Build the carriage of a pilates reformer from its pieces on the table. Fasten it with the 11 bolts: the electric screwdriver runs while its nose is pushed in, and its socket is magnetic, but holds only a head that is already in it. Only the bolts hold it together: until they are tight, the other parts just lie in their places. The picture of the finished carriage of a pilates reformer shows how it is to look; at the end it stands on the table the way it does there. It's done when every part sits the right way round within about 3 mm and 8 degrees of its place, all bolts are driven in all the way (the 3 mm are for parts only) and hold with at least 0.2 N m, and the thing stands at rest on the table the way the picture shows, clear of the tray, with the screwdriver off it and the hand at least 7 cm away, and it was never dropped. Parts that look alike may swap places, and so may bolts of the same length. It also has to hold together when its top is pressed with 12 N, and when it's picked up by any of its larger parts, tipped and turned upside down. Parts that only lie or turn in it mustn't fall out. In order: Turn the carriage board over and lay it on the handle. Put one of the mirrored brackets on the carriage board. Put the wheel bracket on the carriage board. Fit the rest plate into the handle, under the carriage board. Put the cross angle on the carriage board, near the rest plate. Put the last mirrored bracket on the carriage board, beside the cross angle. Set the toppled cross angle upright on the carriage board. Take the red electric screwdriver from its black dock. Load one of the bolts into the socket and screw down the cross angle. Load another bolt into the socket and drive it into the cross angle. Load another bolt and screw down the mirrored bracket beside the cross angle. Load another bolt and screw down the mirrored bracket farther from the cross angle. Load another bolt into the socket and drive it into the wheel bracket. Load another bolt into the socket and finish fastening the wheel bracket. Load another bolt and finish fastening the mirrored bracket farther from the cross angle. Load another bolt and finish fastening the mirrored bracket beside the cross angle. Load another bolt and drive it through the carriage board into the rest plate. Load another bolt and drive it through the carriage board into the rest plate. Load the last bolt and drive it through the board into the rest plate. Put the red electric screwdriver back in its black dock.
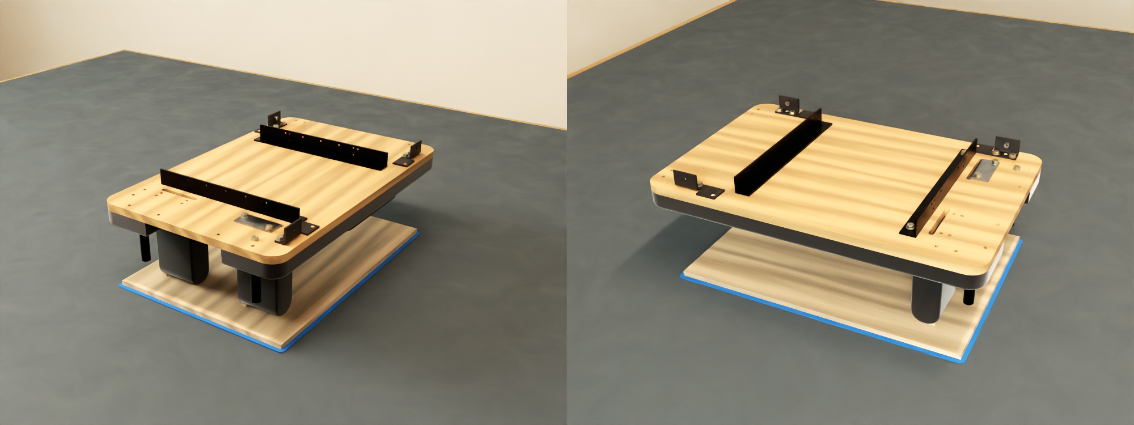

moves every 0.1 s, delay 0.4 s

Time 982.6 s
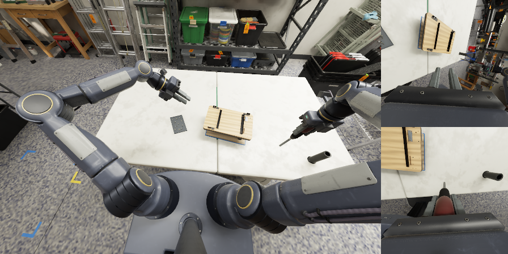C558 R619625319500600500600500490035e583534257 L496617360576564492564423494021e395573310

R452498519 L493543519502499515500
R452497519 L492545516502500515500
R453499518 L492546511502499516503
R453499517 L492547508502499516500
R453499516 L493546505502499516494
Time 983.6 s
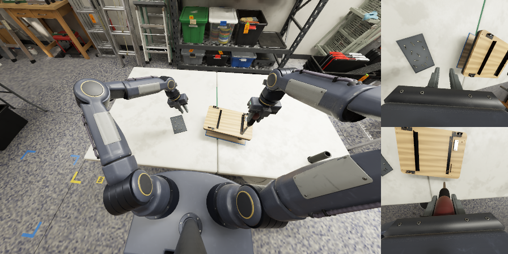C558 R573626336500600500600500490035e579534267 L490661378537593496593463493024e417578330

R453497516 L492532489502500512500
R452498515 L494520492501499508500
R452497516 L497508496
R452496516
R452496516 L500499499
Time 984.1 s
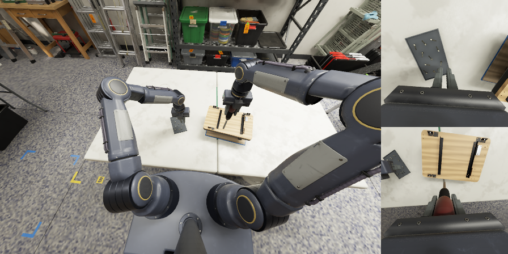C558 R547625346500600499600500490035e572536280 L486685375509600499599491493009e431581336

R454499515501501500500
R459503515
R466506513
R474508509
R484506504
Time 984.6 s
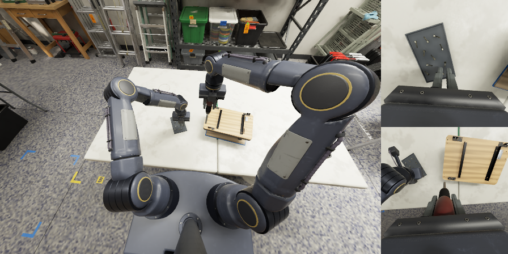C558 R519624356500600499600500490035e559540294 L484692372500600500600500494009e435583337

R494502501
hold
hold
hold
hold
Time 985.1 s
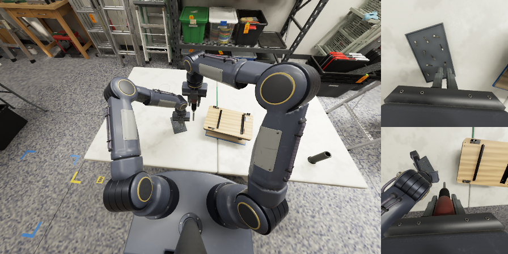C558 R503627362500600499599500490035e548546302 L484692372500600500600500494009e435582337

hold
hold
hold
hold
hold
R500498499
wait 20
L500500499
L500504500
L500509500
L500512500
L500512501
L500510501
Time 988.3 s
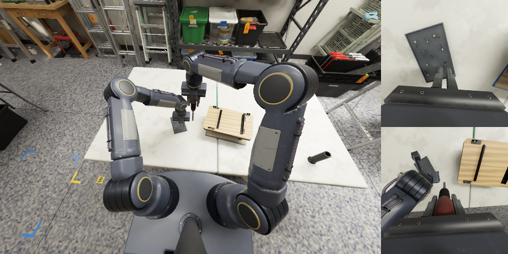C558 R502628363500600500599500489035e548546302 L484692372500600500600500494009e435583337

L500508500
hold
L500501499501500500491
hold
hold
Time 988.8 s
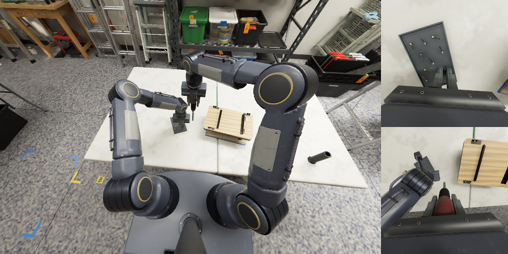C558 R502628363500600500599500489035e548546302 L484698373500600500600500494009e436587339

hold
hold
hold
hold
hold
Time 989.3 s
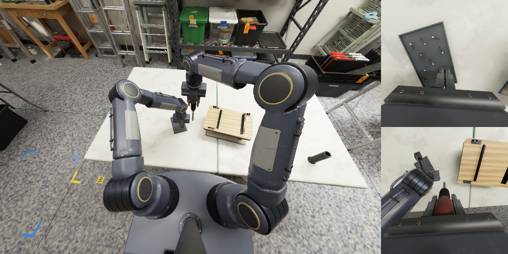C558 R502628363500600500599500489035e548546303 L484699373500600500600500494001e437587339

hold
hold
hold
L500501499
L501495498499499500500
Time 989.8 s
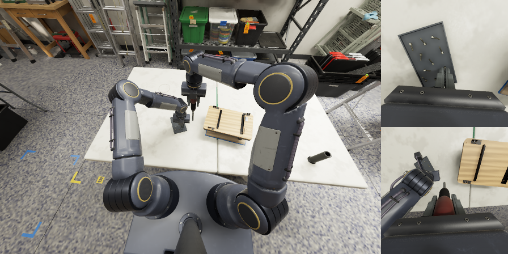C558 R502628363500600500599500489035e548546303 L484699373500600500600500494002e437587339

L501487498499497500500
L502481498497491499500
L502479496494484499500e494495497
L503478495491477498500
L504478494489471498500
L505479493488468498500
L505481493487467498500
L505483494487467498500
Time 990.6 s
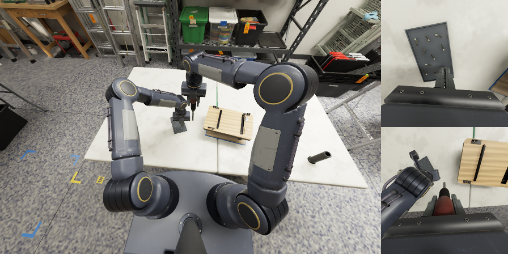C558 R502628363500600500599500489035e548546302 L484692372501600496600499508002e435584338

L506485493486467499500
L506487492485468500500
L506488493484469501500
L506488494483469502500
L506489494483469502500
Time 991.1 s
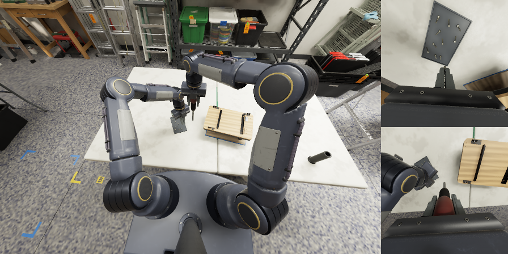C558 R502627363500600500599500489035e548546302 L486682369513597478579503561002e432582336

L506490494483469502500
L506491495482469502500
L505492495481471503500
L505493496480471503500
L505493496479472504500
